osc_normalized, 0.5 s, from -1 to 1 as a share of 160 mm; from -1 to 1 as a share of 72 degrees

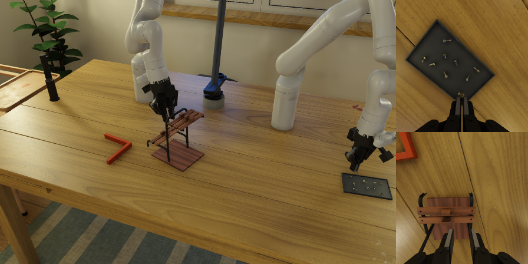R 362 -55 140, 4 22 -98, -95 30 3, 25. L 328 611 69, -3 -4 -100, 76 -65 1, 2. Camera 1344 449 814, -77 -30 -57, -36 93 -1

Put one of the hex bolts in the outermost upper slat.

[-0.414, 0.420, 0.239, 0.119, 0.043, 0.005, 0.58, -0.039, -0.323, 0.106, -0.162, 0.028, -0.464, 1.00]
